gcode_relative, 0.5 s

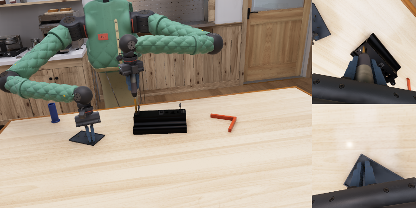R 809 -111 20, 25 5 -97, 20 -98 0, 7. L 690 112 214, 0 0 -100, -41 91 0, 31. Base. Camera 1909 113 635, -92 8 -39, 12 99 -8

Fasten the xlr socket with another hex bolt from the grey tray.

T1 G91 G1 X0.0 Y0.5 Z-2.4 A0.0 B0.0 C0.0 S8.4
T2 G91 G1 X-0.5 Y0.8 Z-0.9 A0.0 B0.0 C0.0 S20.9
